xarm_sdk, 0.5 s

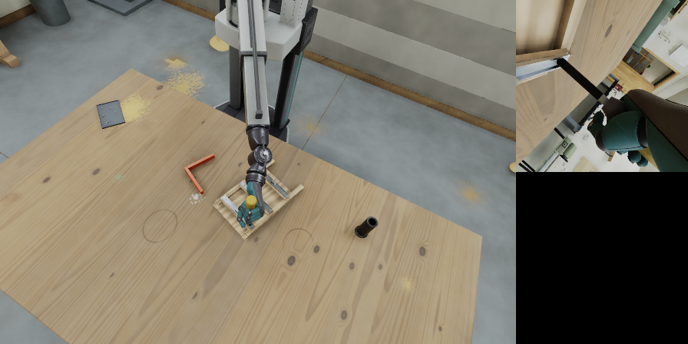R 841 443 134, 95 -30 -13, 28 95 -16, 0, tips 35 65 102, 19 32 74, 5 29 74, -8 26 69, -21 27 69. Base. Camera 1121 610 943, -50 -21 -84, -49 87 7
arm.set_servo_cartesian([841.2, 443.3, 133.9, -127.9, 78.2, -144.8])
arm.set_gripper_position(0)
arm.move_thumb(35.1, 64.7, 101.6)
arm.move_index(19.3, 31.7, 73.7)
arm.move_middle(5.4, 28.6, 73.8)
arm.move_ring(-8.5, 25.9, 68.7)
arm.move_little(-20.7, 27.3, 69.1)
base.move(0.0, 0.0, 0.0)

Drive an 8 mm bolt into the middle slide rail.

arm.set_servo_cartesian([840.0, 444.2, 130.5, -123.3, 78.7, -140.3])
arm.move_thumb(32.9, 66.9, 100.6)
arm.move_index(21.0, 31.4, 66.6)
arm.move_middle(5.5, 28.2, 73.0)
arm.move_ring(-8.3, 29.1, 54.8)
arm.move_little(-17.3, 26.5, 47.1)
base.move(0.0, -0.1, 0.0)
